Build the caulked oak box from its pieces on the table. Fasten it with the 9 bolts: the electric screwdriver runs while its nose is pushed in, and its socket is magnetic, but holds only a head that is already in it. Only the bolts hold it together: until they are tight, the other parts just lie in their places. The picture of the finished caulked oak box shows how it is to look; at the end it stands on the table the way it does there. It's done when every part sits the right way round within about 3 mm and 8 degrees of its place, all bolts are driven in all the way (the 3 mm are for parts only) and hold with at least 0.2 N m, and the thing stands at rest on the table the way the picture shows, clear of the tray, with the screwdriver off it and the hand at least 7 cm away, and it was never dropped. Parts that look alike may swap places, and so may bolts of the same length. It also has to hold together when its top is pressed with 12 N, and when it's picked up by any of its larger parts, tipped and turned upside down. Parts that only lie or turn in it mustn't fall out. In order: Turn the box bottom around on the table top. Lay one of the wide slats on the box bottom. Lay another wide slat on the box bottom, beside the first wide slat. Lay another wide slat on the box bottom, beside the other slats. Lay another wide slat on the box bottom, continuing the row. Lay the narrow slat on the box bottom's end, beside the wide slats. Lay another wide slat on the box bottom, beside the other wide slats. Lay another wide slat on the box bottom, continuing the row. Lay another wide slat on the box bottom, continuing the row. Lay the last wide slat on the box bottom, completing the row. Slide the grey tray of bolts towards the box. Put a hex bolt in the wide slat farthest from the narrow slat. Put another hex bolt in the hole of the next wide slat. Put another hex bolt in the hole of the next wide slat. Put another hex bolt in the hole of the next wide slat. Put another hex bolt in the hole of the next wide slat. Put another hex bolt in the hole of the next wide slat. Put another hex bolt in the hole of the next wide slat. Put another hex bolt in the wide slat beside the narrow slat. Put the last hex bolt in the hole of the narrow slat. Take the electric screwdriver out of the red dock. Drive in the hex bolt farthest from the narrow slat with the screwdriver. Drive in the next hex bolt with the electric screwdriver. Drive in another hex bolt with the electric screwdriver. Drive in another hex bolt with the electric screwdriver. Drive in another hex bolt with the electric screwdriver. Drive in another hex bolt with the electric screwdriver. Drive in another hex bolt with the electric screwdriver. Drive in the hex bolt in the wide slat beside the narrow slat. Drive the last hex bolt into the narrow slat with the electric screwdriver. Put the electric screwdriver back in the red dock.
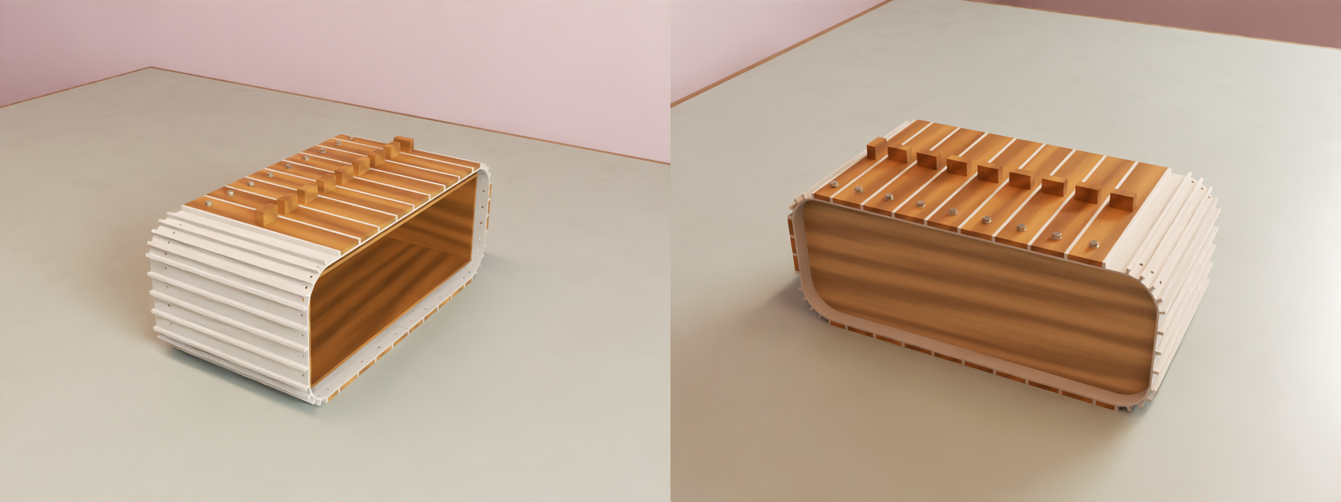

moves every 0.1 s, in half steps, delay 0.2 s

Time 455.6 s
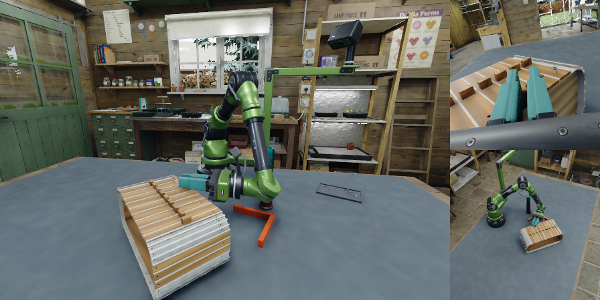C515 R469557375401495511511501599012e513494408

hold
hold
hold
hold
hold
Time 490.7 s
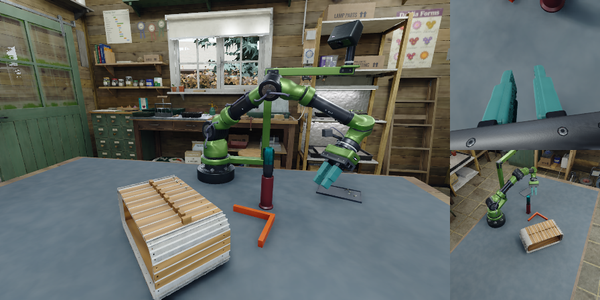C515 R581573401447583481466500594024e541498424

R585528548510484476500
R583528545512482472500e518530500
R575528538514482473500
R562528532513484475500
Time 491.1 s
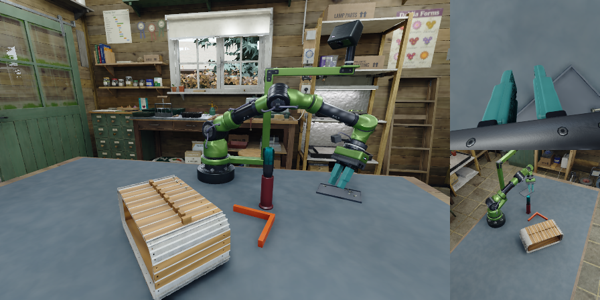C515 R600579413464592483456500590024e547506424

R546524524511486479500
R527518514508490484500
R512512506505494491500
hold
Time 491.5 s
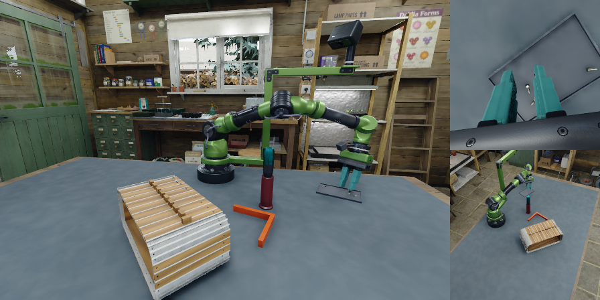C515 R612584419482598488446500584024e547510423

hold
hold
hold
hold
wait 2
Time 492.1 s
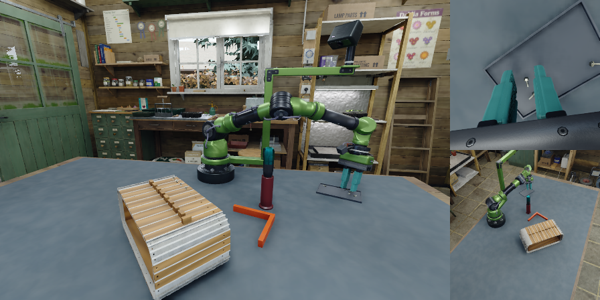C515 R613586420484598489445500583024e547511422

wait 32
R500500500500500500486
R500502500
R500504500
R500508500
R500510500
R500510500
R499510502500498500500
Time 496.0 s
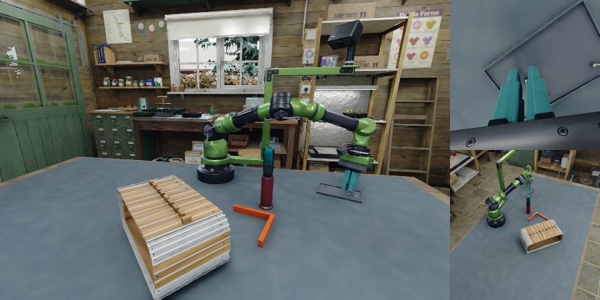C515 R613587420484598489445500583010e547511422

R499510502
R500510500
R501510498
R501510498
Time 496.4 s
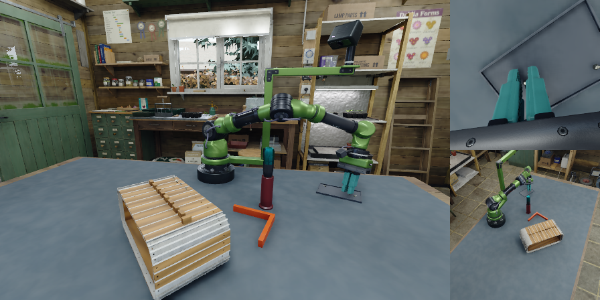C515 R613589420484598489444500583010e547512422

R498508499
R498506499
hold
R500502500500500500490
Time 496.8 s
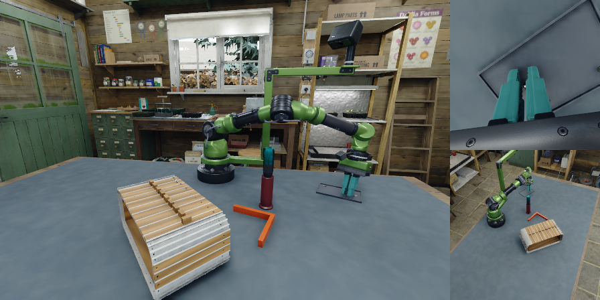C515 R613591420484598489444500583010e548513421

hold
hold
hold
hold
hold
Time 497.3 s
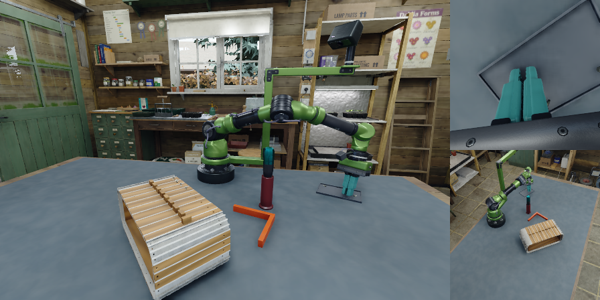C515 R613591420485598489444500583006e548513421

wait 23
R500500500
R501494498
R494484495498502504500
R484474492496506507500
R468468484493510514500
R447466473487514520500e491476504
R430466462485516526500
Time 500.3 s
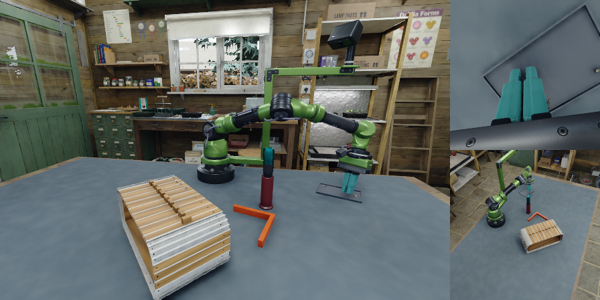C515 R611587418480597488447500585006e547510423

R420466450485516528500
R415468443487516529500
R412472439488516528500
R409474440489514526500
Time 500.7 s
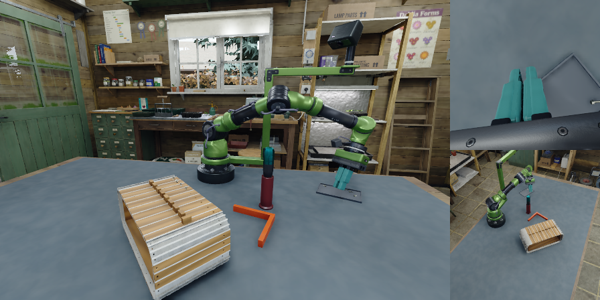C515 R595579409460590481457500590006e543503423

R406476443492510525500e466476483
R403476444493510523500
R402476445492510520500
R401476447494508521500
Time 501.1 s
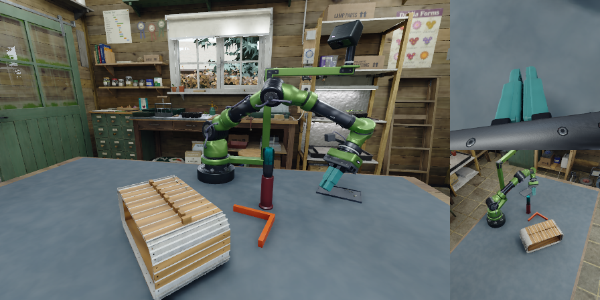C515 R575574396443579479466500594006e536497420

R401476447494508521500
R402474450494510520500
R404476455494508520500e466482492
R406478461495508522500
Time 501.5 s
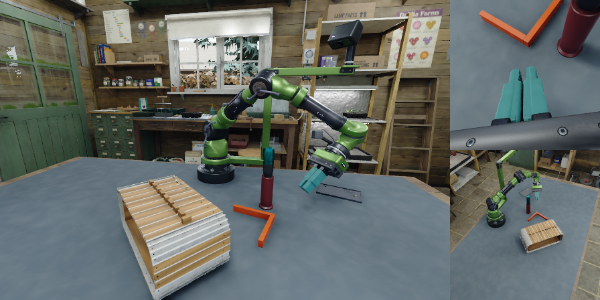C515 R553568384430568480473500596006e528491418

R404480464495508522500
R402478463494508521500
R401478461495506522500
R400476462495506522500e471492492
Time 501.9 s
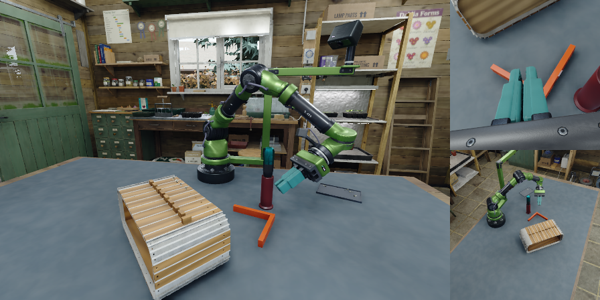C515 R531563375419555482479500598006e521488417

R403476470495508522500
R403476475496508525500
R402478477497506528500
R399482482496508529500
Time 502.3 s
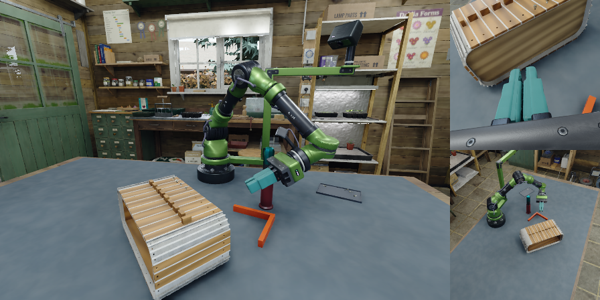C515 R509558368409540486484500599006e516486416

R403486488495508531500
R415488495497506532500e494516481
R430492500498506530500
R449496503498506526500
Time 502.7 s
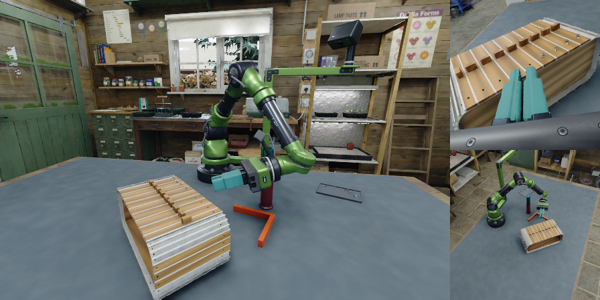C515 R487554364402517490490500600006e513488413

R471500503498504517500
R487502503498502508500
hold
hold
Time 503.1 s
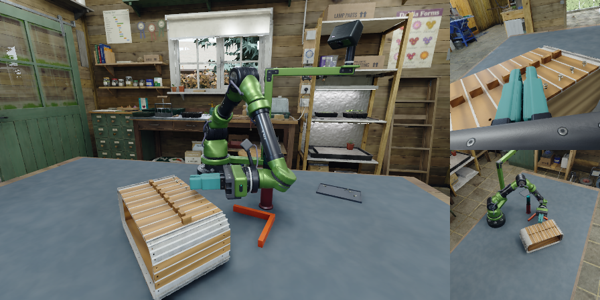C515 R477554365400501494494500600006e514491410

hold
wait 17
R498504499499500497500
R500510500500500496500
R502510501500500496500
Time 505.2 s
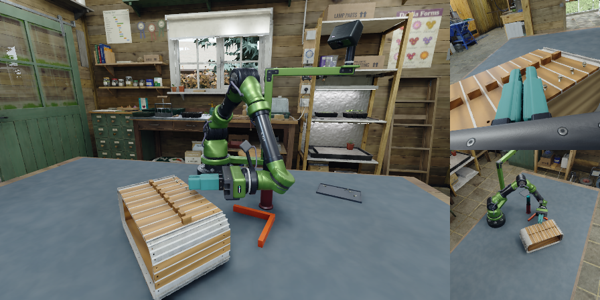C515 R477554365400501494494500600006e514491410

R502510501
R500508500
hold
R501504498
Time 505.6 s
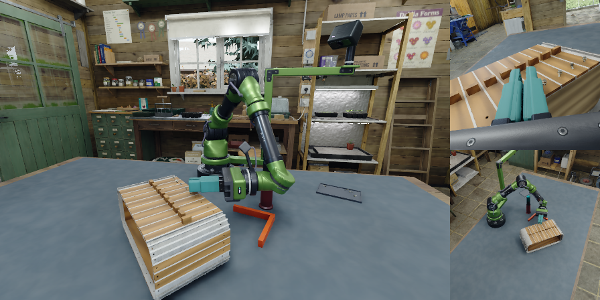C515 R477556365400503494494501600006e514492410

hold
R501500498
R503498499
R504498500
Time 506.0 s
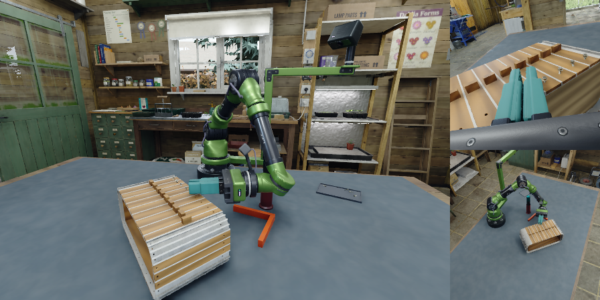C515 R477556364400503494494501600006e514492409

hold
R504500502
R501500503
R498500504
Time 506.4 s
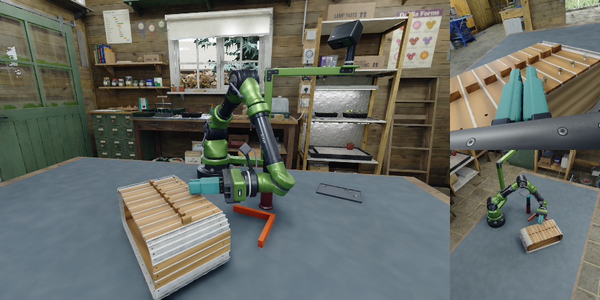C515 R477556365400503494494501600006e514492409

R497500501
hold
R499500497
hold
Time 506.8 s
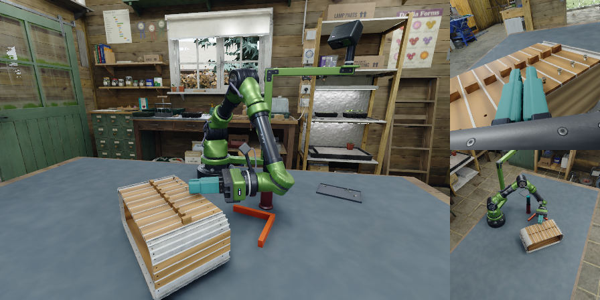C515 R477556365400503494494501600006e514492410

R502502496
R501502498
R500502500
hold
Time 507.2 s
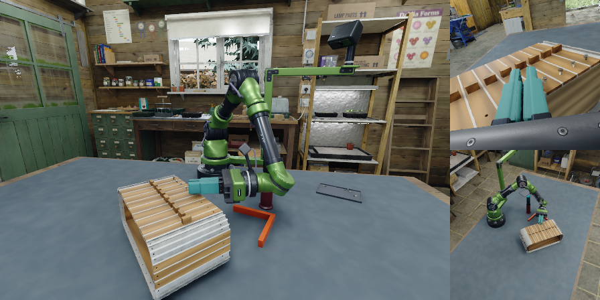C515 R477557364400503494494501600006e514492409

hold
hold
hold
hold
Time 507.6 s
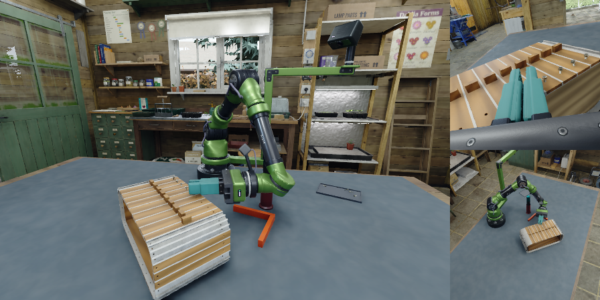C515 R477557364400503494494501600006e514492409

hold
R500500500499500502500
R500502500501500503500
R502502501501500503500
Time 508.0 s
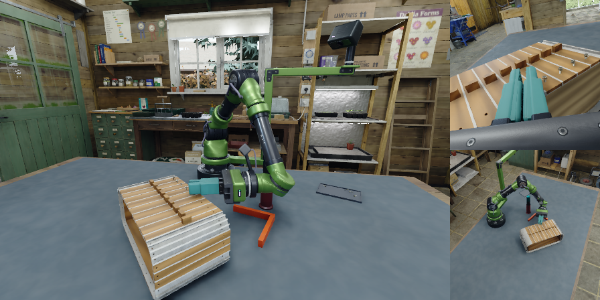C515 R477557364400503494494501600006e514493409

R502504501501500503515
R500504500501500503506
hold
R500500500
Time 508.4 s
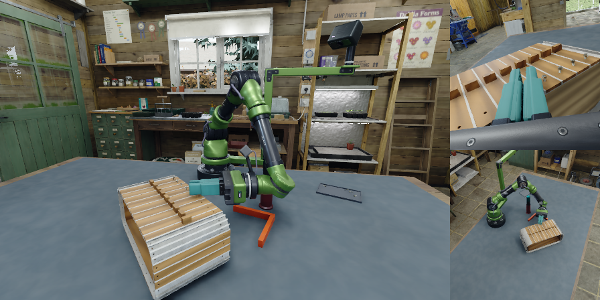C515 R477557364400501494494500600006e515494409

hold
hold
hold
hold
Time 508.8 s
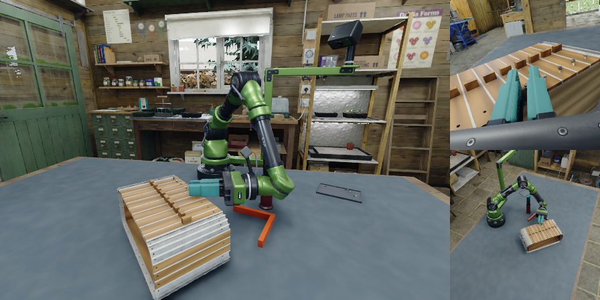C515 R477557364400500494494500600012e515494409

hold
hold
hold
hold
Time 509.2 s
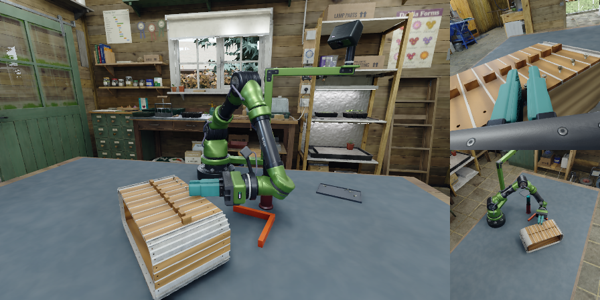C515 R477557364400500494494500600012e515494409

hold
hold
hold
hold
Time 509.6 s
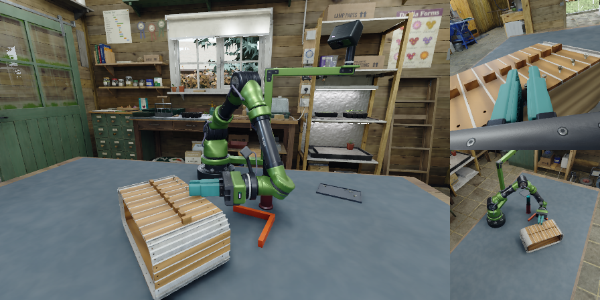C515 R477557364400500494494500600012e515494409

hold
hold
hold
hold
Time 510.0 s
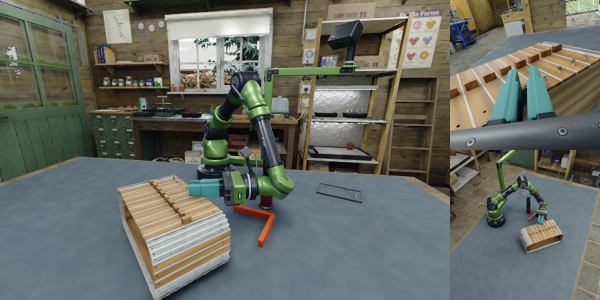C515 R477557364400500494494500600012e515494409

hold
hold
hold
hold
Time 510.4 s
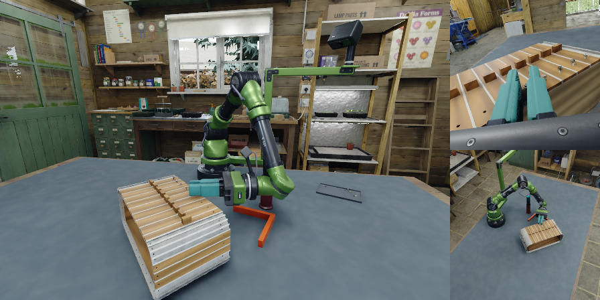C515 R477557364400500494494500600012e515494409

hold
hold
hold
hold
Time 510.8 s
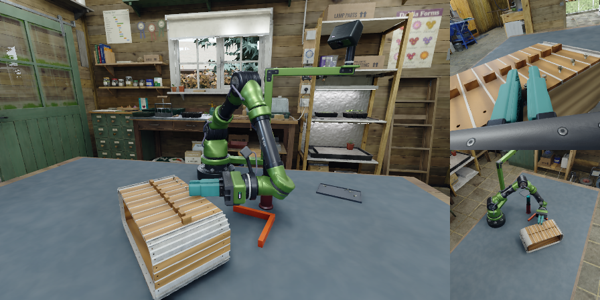C515 R477557364400500494494500600012e515494409

hold
hold
hold
hold
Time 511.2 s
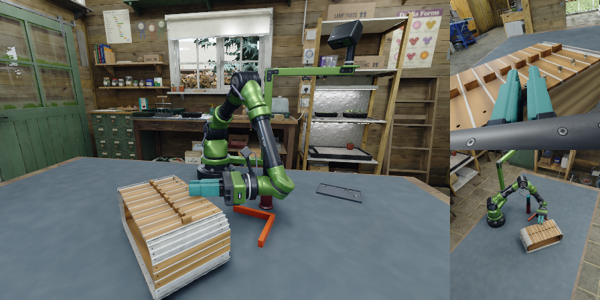C515 R477557364400500494494500600012e515494409

hold
hold
hold
hold
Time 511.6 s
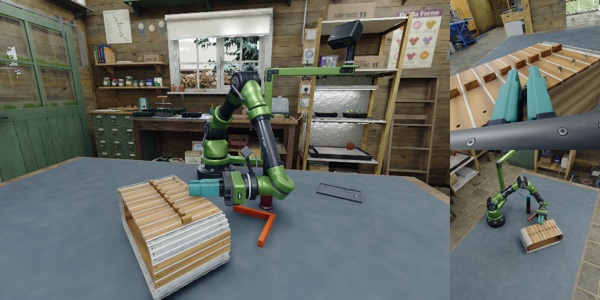C515 R477557364400500494494500600012e515494409

hold
hold
hold
hold
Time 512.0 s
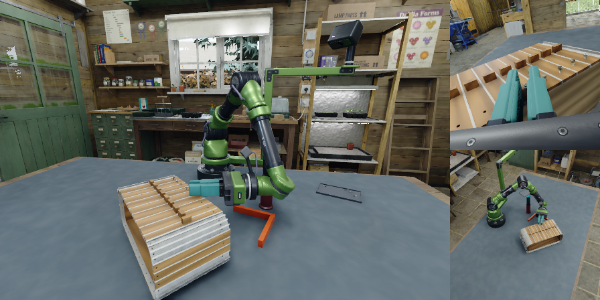C515 R477557364400500494494500600012e515494409

hold
hold
hold
hold
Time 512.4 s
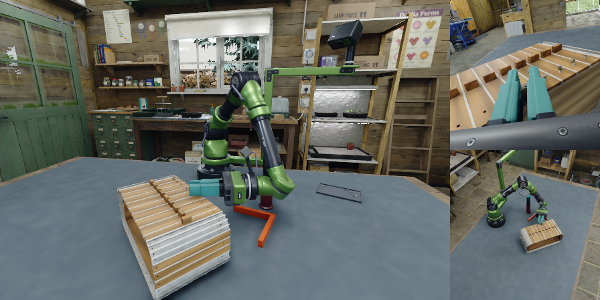C515 R477557364400500494494500600012e515494409

hold
hold
hold
hold
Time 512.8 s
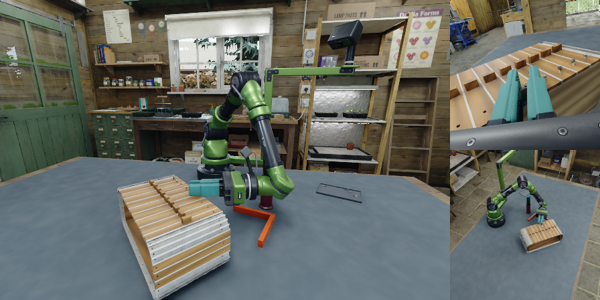C515 R477557364400500494494500600012e515494409

hold
hold
hold
hold
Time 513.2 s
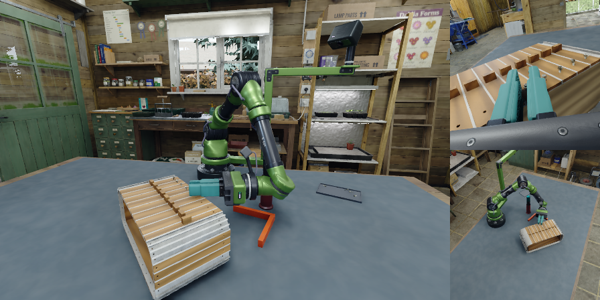C515 R477557364400500494494500600012e515494409

hold
hold
hold
hold
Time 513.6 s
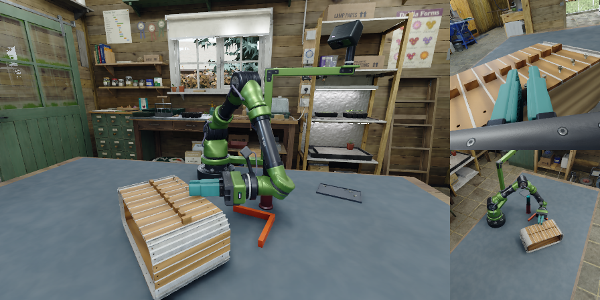C515 R477557364400500494494500600012e515494409

hold
hold
hold
hold
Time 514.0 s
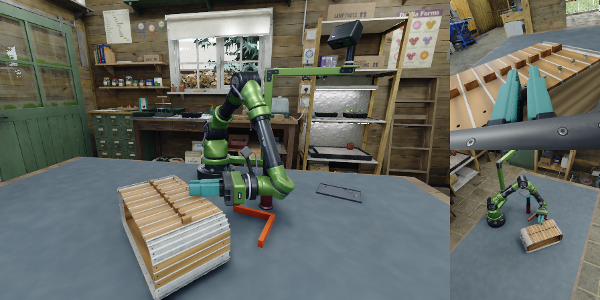C515 R477557364400500494494500600012e515494409

hold
hold
hold
hold
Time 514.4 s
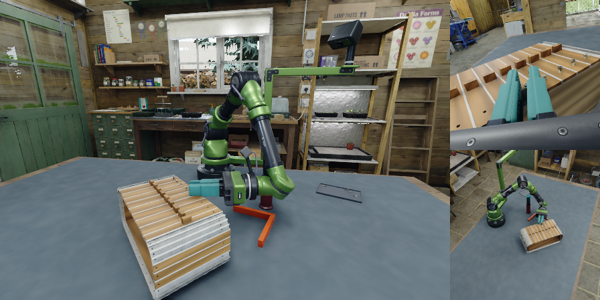C515 R477557364400500494494500600012e515494409

hold
hold
hold
hold
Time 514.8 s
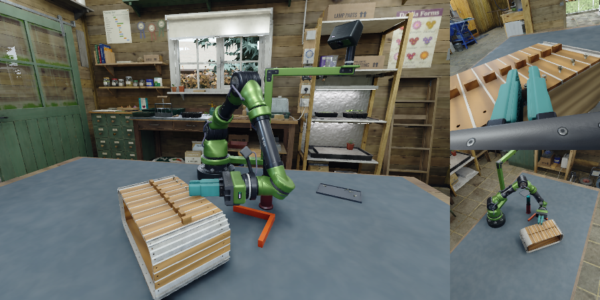C515 R477557364400500494494500600012e515494409

hold
hold
hold
hold
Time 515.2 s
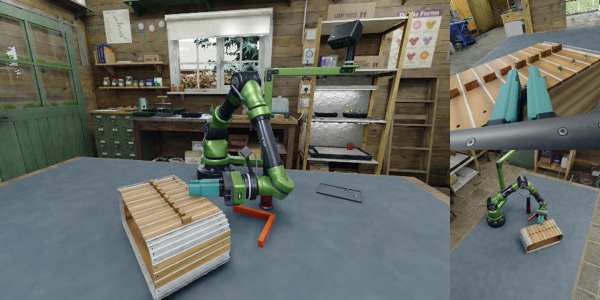C515 R477557364400500494494500600012e515494409

hold
hold
hold
hold
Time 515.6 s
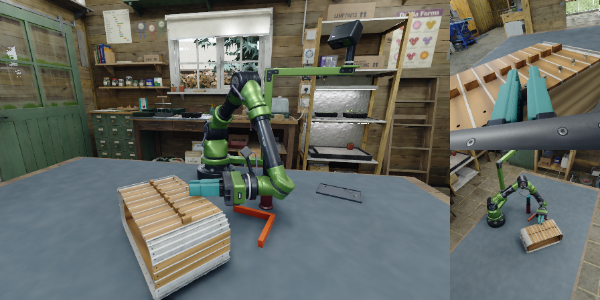C515 R477557364400500494494500600012e515494409

R500496500
R502490501
R509484500500498496500
R521482499502498487500
